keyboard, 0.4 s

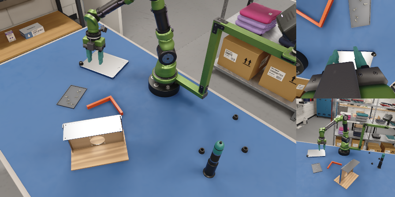R -259 758 985, -7 99 -11, -97 -4 25, 47. Camera 913, 0 72 69, 100 -1 0

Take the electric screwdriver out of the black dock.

> d62 r14 s70 k1 q13 z3
